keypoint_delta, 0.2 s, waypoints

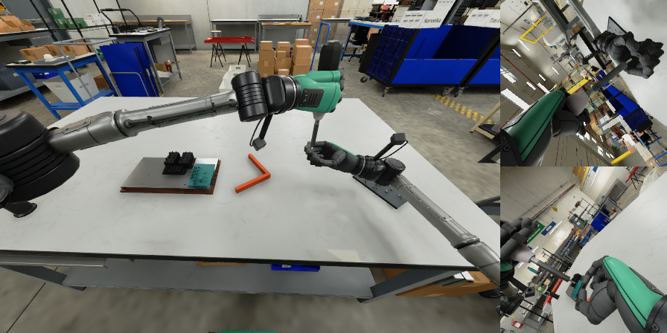R 161 304 361, -95 -7 -31, -32 0 95, 3, tips 17 34 106, 18 60 108, 7 43 74, -10 40 66, -21 39 59. L 172 143 413, 41 6 91, -91 -8 41, 0, tips 16 -62 116, 22 -47 118, 5 -32 116, -10 -38 75, -22 -36 73. Base. Head 2 29. Camera 430, 0 69 72, 100 1 0

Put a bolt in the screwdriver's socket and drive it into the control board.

R500500500500499504502499496t500500500i500500500m500500500r500500500l500500500 L499499499496501503504501499t509488493i497511494m500500500r500498490l501497487 B500500500
